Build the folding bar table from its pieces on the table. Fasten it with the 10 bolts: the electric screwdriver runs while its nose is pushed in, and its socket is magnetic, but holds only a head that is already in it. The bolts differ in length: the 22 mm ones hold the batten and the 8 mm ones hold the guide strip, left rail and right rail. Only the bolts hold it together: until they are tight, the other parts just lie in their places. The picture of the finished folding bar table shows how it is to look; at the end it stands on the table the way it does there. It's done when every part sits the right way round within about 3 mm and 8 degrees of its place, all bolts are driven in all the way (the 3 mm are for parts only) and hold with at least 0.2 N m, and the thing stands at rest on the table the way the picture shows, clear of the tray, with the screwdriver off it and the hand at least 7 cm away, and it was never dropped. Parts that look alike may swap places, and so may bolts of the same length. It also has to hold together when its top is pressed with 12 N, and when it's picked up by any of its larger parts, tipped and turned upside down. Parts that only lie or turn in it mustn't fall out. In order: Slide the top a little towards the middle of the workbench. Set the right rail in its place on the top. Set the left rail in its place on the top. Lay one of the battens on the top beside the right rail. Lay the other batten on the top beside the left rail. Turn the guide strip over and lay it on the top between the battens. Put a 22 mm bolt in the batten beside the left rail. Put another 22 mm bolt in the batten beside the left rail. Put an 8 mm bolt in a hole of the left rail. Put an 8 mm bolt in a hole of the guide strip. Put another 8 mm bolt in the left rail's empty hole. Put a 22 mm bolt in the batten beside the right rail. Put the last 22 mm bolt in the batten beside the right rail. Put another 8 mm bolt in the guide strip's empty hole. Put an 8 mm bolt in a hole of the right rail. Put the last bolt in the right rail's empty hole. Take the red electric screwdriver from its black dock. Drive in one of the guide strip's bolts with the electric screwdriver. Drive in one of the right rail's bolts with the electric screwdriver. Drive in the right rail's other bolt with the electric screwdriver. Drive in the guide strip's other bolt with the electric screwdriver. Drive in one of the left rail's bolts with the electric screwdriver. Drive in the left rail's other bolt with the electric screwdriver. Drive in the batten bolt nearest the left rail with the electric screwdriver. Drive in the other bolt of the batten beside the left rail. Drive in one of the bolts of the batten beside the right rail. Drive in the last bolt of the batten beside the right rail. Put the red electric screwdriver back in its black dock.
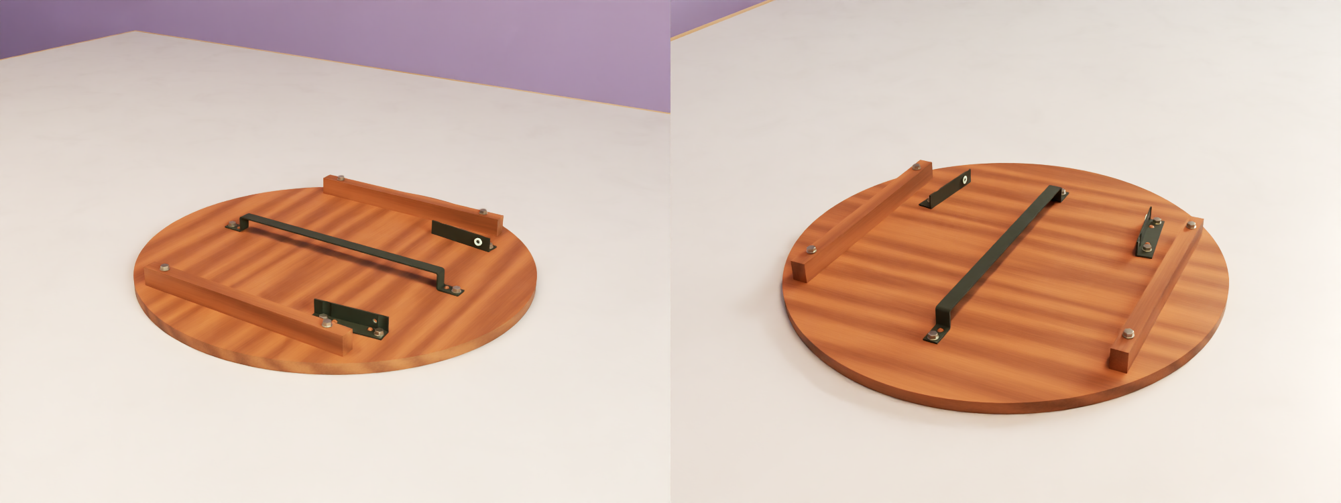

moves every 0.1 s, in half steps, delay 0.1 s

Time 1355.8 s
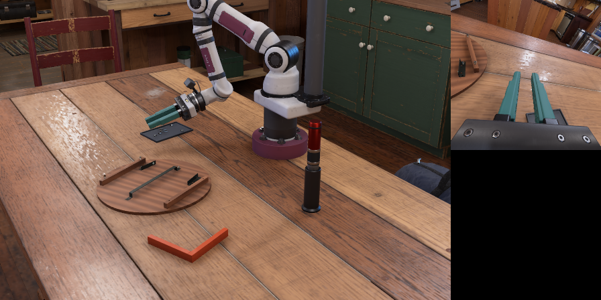C524 R437667670409530471465480591019

R517528609483556493500
R525530606485554493500
R534528602487554494500
R542526595489552494500
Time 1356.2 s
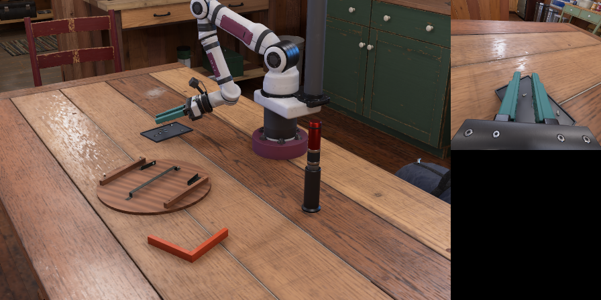C524 R442673694406534506504494600019

R544528583491546494500
R532532557494532497500
R519532530498518498500
R508520512500510498500
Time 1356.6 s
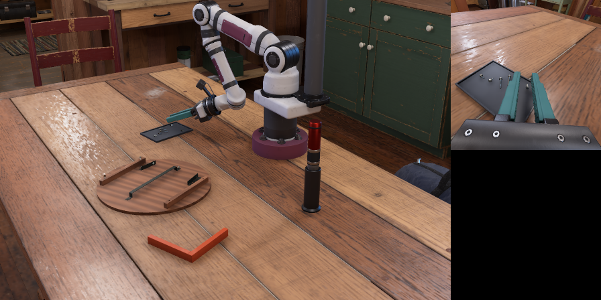C524 R450680709412537530532500595019

hold
hold
hold
hold
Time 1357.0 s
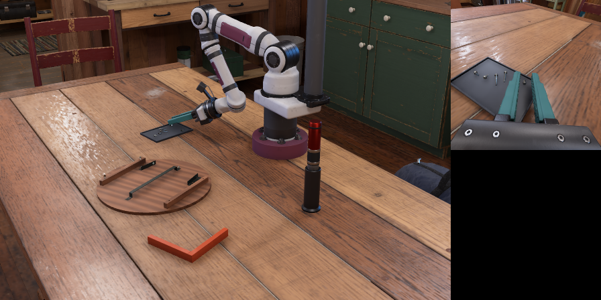C524 R451681710413537533535500594019

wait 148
R500500500498500500494
R500506500498494500500
R498510500500490500500
R498512498500492500500
